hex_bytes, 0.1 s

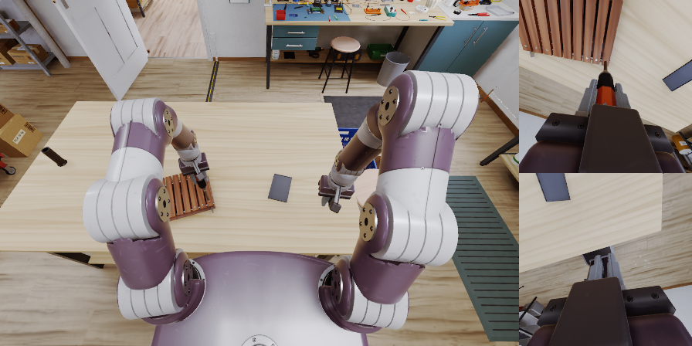R 231 677 331, -1 100 -1, 99 1 -14, 12. L -234 733 458, 0 100 -1, 95 0 31, 31. Base. Camera 1731, 0 83 55, 100 0 0

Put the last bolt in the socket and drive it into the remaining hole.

800800800800800800DFA7E9806808800800800FFF800800800
